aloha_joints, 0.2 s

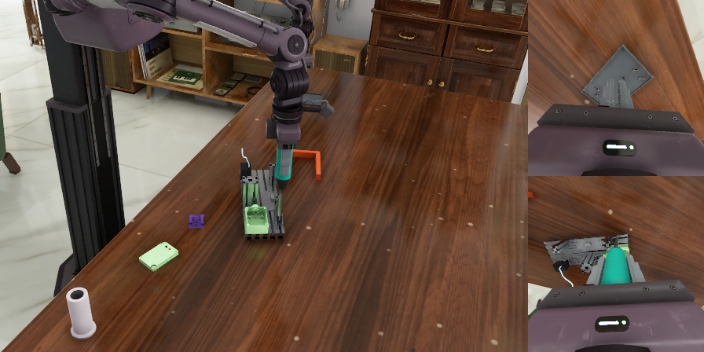R joints 102 21 -126 72 -62 20 -64, 584 -174 194, 0 0 -100, 43 -90 0, 36. L joints 51 77 -82 66 -58 8 128, 386 581 60, 3 -6 -100, -74 67 -7, 8. Torso joints 802. Base. Camera 901 -1229 873, -27 79 -54, 93 35 4
[0.888, 1.343, -1.426, 1.155, -1.011, 0.139, 2.228, 0.08, 1.782, 0.374, -2.202, 1.258, -1.090, 0.348, -1.112, 0.33, 0.802, 0.000, 0.000, 0.000]

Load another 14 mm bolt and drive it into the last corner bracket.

[0.870, 1.301, -1.408, 1.074, -1.024, 0.098, 2.378, 0.17, 1.784, 0.376, -2.201, 1.260, -1.091, 0.348, -1.111, 0.24, 0.802, 0.000, 0.000, 0.000]
